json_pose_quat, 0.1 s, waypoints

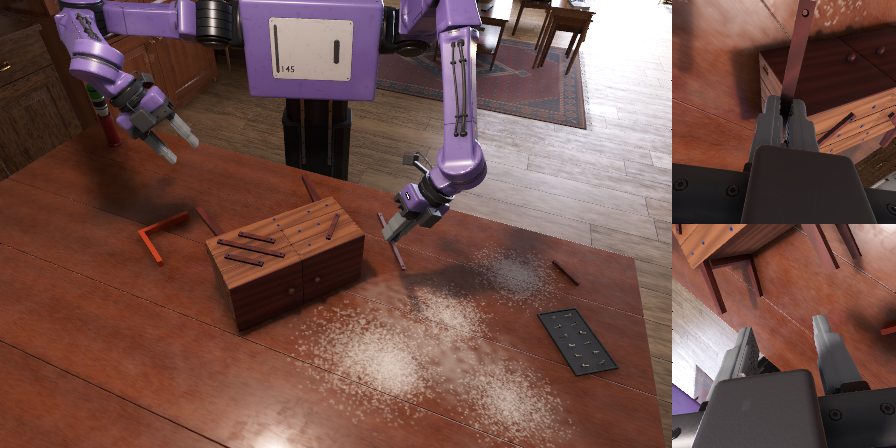R 430 -253 284, -1 54 -84, 26 -81 -52, 50. L 541 193 169, 0 -50 -86, 35 -81 47, 9. Base. Camera 1167 74 785, -73 0 -69, -2 100 3
{"right": {"position": [0.430, -0.253, 0.284], "rotation": [0.279, -0.951, -0.126, -0.034], "gripper": 0.050}, "left": {"position": [0.541, 0.193, 0.169], "rotation": [0.256, 0.950, 0.175, -0.045], "gripper": 0.009}, "base": [0.000, 0.000, 0.000]}

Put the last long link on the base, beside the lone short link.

{"right": {"position": [0.432, -0.182, 0.287], "rotation": [0.434, -0.885, 0.153, 0.076]}, "left": {"position": [0.505, 0.127, 0.238], "rotation": [0.399, 0.833, 0.345, -0.166], "gripper": 0.000}, "base": [0.001, 0.000, 0.000]}
